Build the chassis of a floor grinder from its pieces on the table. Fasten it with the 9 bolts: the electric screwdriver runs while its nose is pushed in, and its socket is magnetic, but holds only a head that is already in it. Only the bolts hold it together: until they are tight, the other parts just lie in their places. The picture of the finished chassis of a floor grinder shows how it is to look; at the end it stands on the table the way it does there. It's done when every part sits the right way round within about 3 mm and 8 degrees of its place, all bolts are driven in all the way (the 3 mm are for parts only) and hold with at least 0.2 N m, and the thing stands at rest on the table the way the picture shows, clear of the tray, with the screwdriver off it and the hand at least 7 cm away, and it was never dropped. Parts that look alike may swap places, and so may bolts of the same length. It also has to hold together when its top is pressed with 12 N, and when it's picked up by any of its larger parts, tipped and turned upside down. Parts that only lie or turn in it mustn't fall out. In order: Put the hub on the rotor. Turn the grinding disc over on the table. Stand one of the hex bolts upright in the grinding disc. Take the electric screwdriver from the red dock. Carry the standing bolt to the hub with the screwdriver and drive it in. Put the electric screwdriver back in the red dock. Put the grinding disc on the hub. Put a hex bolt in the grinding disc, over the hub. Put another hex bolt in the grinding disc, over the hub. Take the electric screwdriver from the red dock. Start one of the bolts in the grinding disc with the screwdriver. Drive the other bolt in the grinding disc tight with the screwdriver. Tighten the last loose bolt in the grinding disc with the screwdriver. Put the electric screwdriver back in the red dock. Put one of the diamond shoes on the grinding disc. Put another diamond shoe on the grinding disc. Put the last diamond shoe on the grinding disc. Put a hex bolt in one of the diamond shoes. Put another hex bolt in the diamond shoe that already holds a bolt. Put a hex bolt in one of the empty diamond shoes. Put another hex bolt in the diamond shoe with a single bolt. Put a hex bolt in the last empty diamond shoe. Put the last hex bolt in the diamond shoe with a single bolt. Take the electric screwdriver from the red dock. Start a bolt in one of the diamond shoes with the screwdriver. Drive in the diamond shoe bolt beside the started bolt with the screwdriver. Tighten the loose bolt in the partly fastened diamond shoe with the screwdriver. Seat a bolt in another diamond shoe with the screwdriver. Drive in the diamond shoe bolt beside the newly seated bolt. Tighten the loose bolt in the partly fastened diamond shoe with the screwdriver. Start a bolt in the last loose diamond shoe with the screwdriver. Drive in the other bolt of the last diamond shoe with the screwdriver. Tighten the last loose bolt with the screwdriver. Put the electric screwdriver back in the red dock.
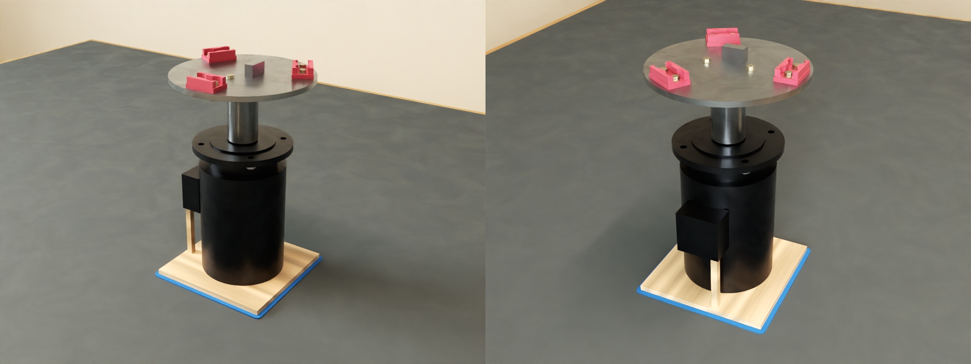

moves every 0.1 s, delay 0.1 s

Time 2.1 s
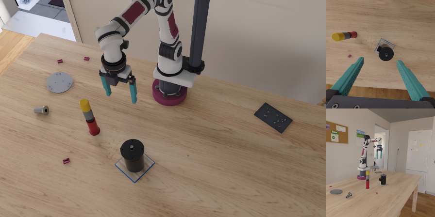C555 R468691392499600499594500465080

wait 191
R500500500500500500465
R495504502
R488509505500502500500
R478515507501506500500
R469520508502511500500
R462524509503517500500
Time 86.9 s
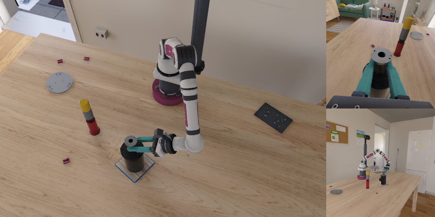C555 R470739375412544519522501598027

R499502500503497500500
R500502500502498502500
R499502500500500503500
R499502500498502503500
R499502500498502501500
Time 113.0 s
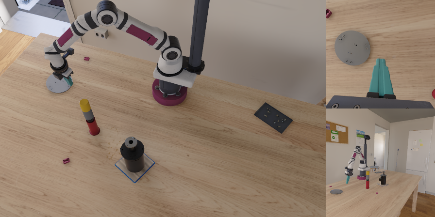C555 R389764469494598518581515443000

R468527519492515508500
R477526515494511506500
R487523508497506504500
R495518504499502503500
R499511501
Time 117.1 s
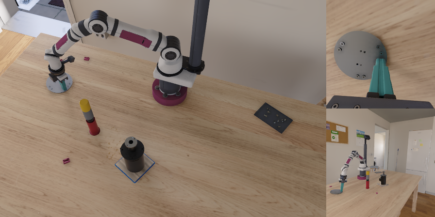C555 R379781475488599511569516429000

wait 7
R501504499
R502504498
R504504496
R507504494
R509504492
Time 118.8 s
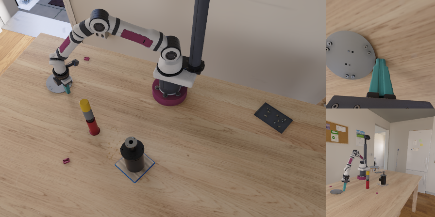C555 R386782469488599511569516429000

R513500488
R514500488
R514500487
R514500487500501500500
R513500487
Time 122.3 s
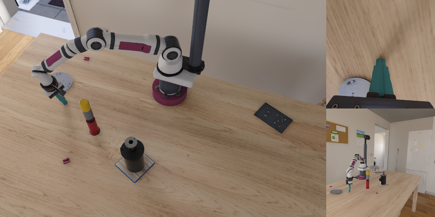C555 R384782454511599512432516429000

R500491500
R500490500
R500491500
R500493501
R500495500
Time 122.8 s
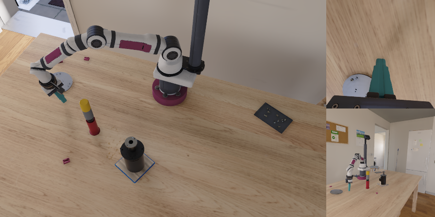C555 R384777454510599512432516429000

R500498500
hold
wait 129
R500500501500500500519
R501499505500497500500
R501497510500494500500
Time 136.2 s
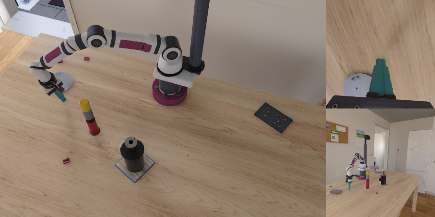C555 R384777455510599512432516428000

R501495513499487500500
R501494513498480499500
R501494512499475499500
R501494512499473499500
R501495512499472499500
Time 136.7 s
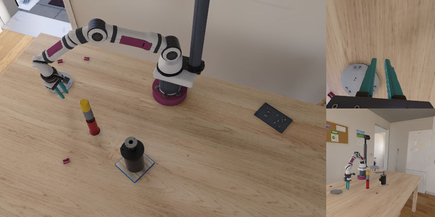C555 R385774462506599513463515408019

R501496511499472499500
R501497511500472499500
R501497511500473499500
R501498510499473499500
R500498510499472499500
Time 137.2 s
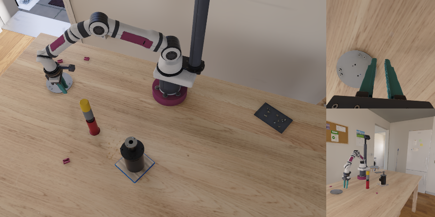C555 R385772467502599513508513401019

R499499511500472499500
R500500511501472499500
R500500511501472499500
R500500511501472499500
R500501511501472500500
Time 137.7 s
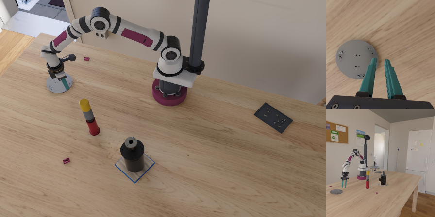C555 R385772473496599513560512421019

R499501511501473500500
R499500510501473500500
R499501509502474500500
R500503509502478500500
R499504508502482500500
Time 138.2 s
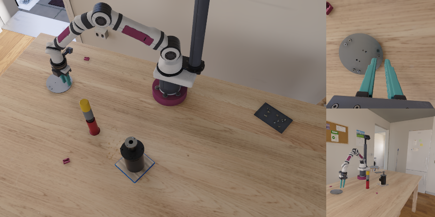C555 R384773478490599511590514458019

R498508506501488500500
R498512503
R499510502500499500500
hold
R500501500
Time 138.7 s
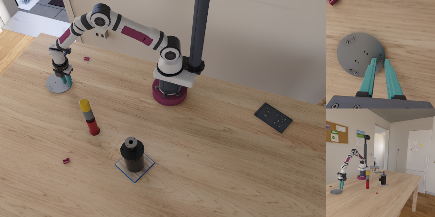C555 R384777480489599511594514468019

hold
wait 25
R500503501500499500500
R499506502500498500500
R499507502
R499507501
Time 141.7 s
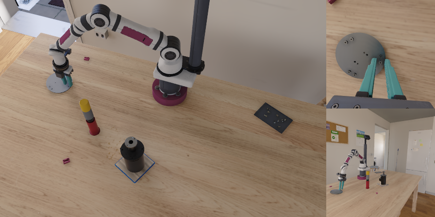C555 R383779480489599511594514470019

R499505500
R500503500
hold
R500501500
R500500500500500500481
hold
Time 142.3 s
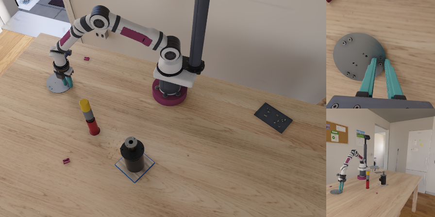C555 R383780481489599511594514470019

hold
hold
R499504501
hold
R500500500500500500500
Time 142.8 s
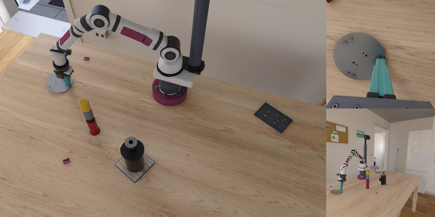C555 R384780480490599510594513469000

hold
hold
hold
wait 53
R500500500500500500514
R499500501500500501513
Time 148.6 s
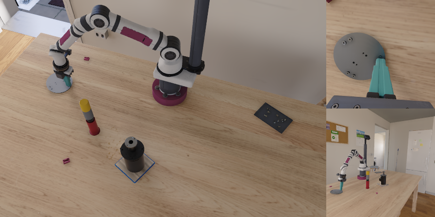C555 R384780480490599510594513469000

hold
R499501501501500501500
R499502500
R500503500500500500500
R499503501
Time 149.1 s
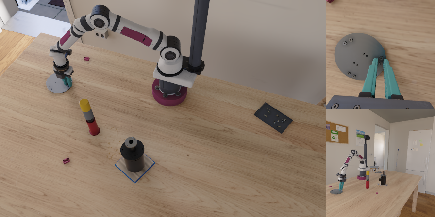C555 R383780481489599511594514469014

R499503501
R499503501
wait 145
R500501501
R500500501
R500500501499498502500
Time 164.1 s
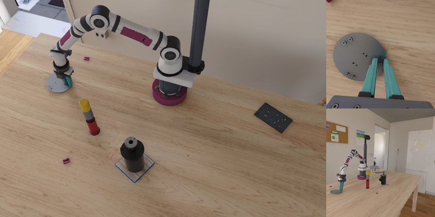C555 R383780481489599510594514470014

R501500502498496503500
hold
R500501501
R500502500500499500500
R500500500500500500500
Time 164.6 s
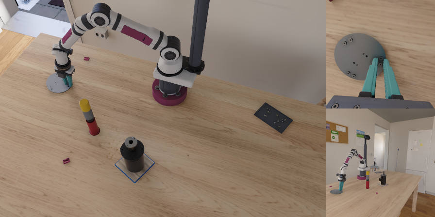C555 R383780481486599508595516473014

hold
R500500500
hold
hold
R500499500
hold
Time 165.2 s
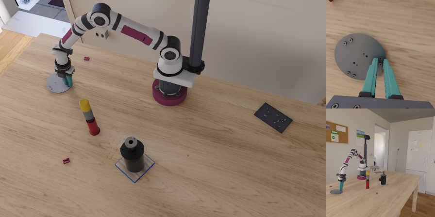C555 R383780481486599508595516473013

R500501500
R500501500
hold
R500499500
R500500500
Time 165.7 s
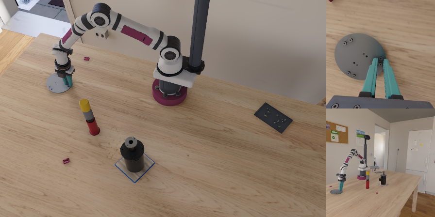C555 R383780481486599508595516473013

hold
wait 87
R500501500
hold
R500502501
R500501501
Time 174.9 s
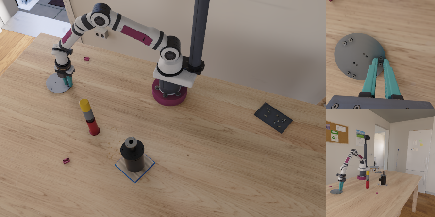C555 R384780481486599508595516473014

hold
R499501500
R499501500500500500493
R499501500500500500493
hold
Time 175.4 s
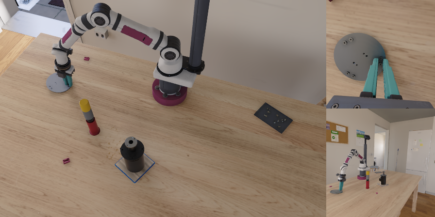C555 R383780481486599508595516473004

R500504501500500500505
hold
R500500500
hold
hold
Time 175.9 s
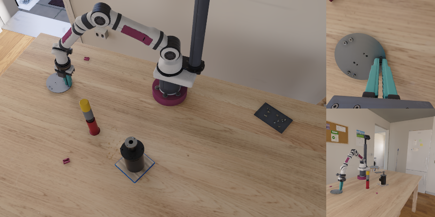C555 R384779481486599508595516473006

hold
hold
hold
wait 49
R500500500500500500516
hold
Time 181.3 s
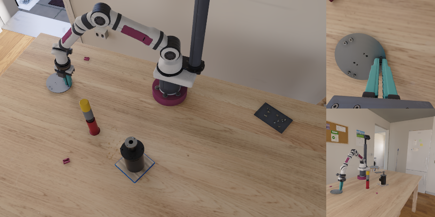C555 R383780481486599508595516473006

hold
hold
hold
R501501500
R502503500
R502503500
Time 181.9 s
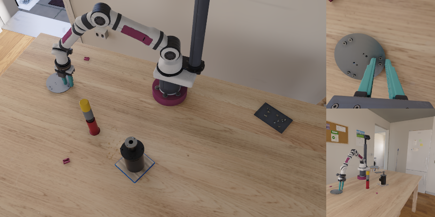C555 R384780481486599508595516473022

R501503500
R500503500
R500503500
hold
R501503500
R502503500
R503503499
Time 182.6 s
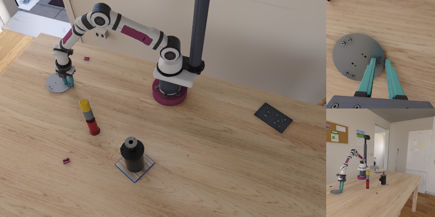C555 R384781481485599508595516473023

R506503499
R508503498
R510504497
R512504497
R514506497
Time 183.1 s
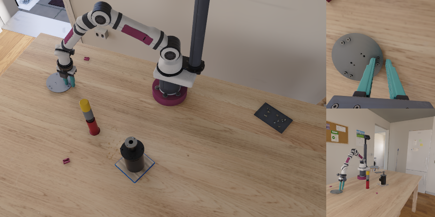C555 R385780481484598508595518473025

R513506497
R512506497
R511506497
R509506498
R507506498
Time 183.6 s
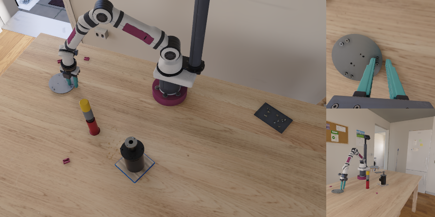C555 R389780480484598508594518473024

R505506499
hold
hold
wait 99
R503505500
R503503500
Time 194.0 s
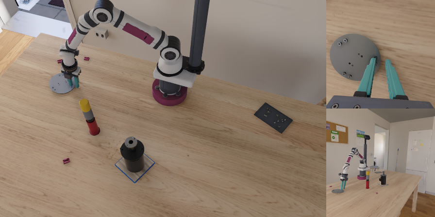C555 R391780479484598508595517473023

R503497499
R503489499
R500482499499504500500
R496480499498512501500
R491481500496519502500
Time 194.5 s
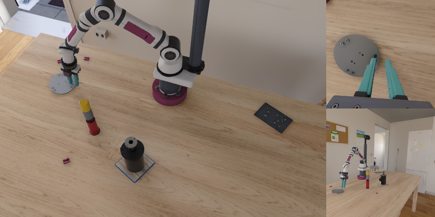C555 R391774479485599508592517465022

R488485501495524502500
R485487502495525503540
R483488502494525504540
R481490503494525504540
R478493504494526504540
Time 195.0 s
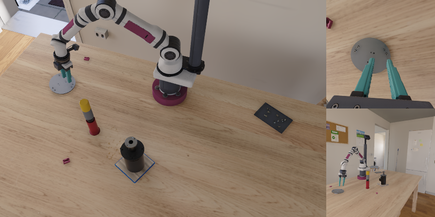C555 R384767480483598505570516431036

R476496505494526505535
R475499505494525506500
R475502506493525506500
R474504506493525505500
R476505505494524504500
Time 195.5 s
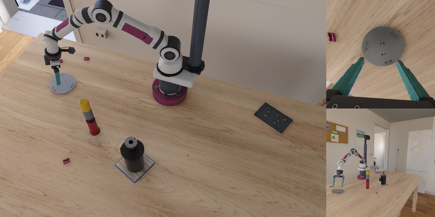C555 R370767483477597503525509404079

R478507505494523504500
R481508505495520504500
R484509504496517503500
R489511503497513502500
R494513502
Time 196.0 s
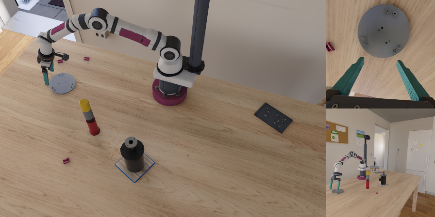C555 R361771485474597503490501400079

R498511501500502501500
R499506500500501501500
hold
hold
hold
hold
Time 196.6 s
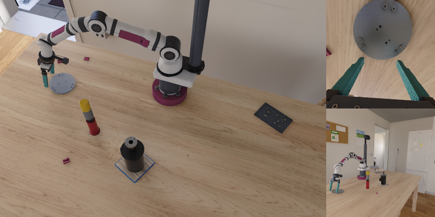C555 R360774485473596503488500401079

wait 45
R499503500
R498508500
R497511501
R497512501
R499511500
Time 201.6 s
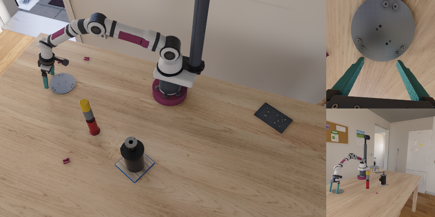C555 R359778485473596503488500401079

R500508500
R502504500
R504501499
R504500499
R504501499
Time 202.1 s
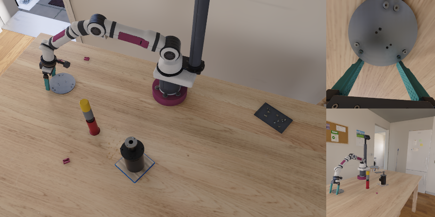C555 R360780485473596503488500401079

R505501499500501499497
R507500499500502499509
R508499501500505500490
R508501503500510500500
R509502504500513500500
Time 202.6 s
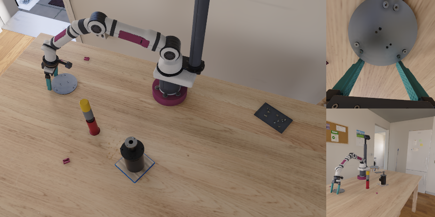C555 R363780485473596506480500402069

R511501504500514500509
R513501504500515500500
R514501504500516499500
R514501504500517499500
R515500503500518499500
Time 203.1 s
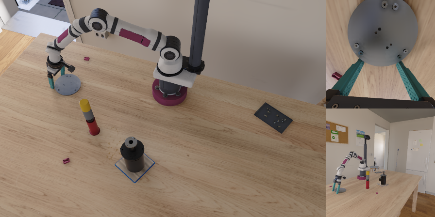C555 R369781488475596512457500410078

R516500502500519500500
R516500501500518500500
R516500500500518499500
R516500500500518499500
R516500499500518499500
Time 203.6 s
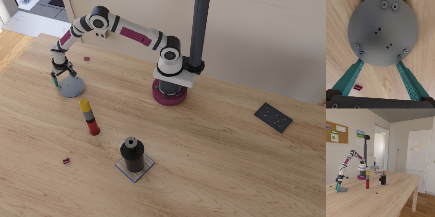C555 R378781489481596520427500431078

R516500498500517500500
R515500498500516500500
R514501498500515499500
R513501497499514499500
R512501497499513500500
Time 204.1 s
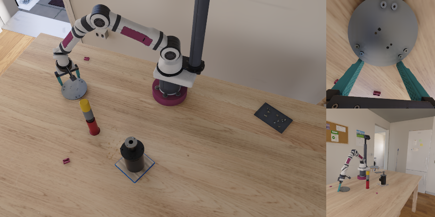C555 R385781488488596524411500455078

R511499496500511500500
R510500497500509499500
R508500497500508499500
R506500498500507499500
R504500498500505500500
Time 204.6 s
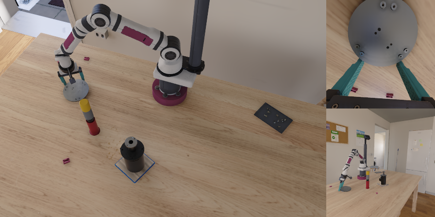C555 R390781487492596526404500471078

R503499498
R501501500500501500500
R500501502
R500499503
R499496503
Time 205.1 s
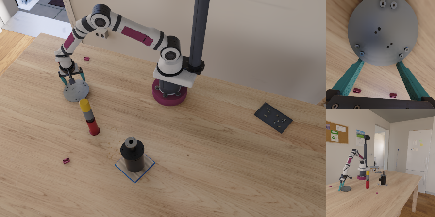C555 R391780487493596526403500474078

hold
hold
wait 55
R500499500
R500498499
R501495499
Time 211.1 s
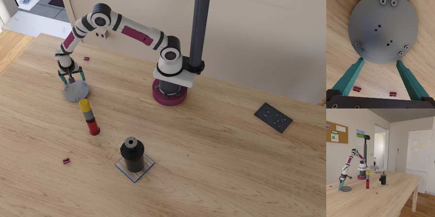C555 R391779487493596526404500474078

R501489497
R502483496499499499500
R505481497496495496500
R508483499494491493500
R509488500491488492500
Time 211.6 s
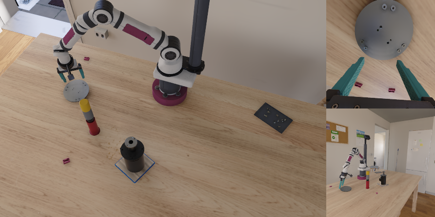C555 R392772486495597523405502469078

R509494502488486492460
R509497503486484493460
R509497504484484494460
R511498505483485495460
R512499506482486497471
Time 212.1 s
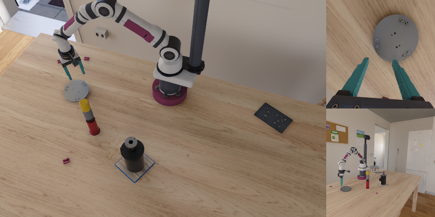C555 R397769487504600499417503444042

R512500507480487499500
R511501507479487502500
R509503507479487505500
R508505507478488508500
R505507506478491510500
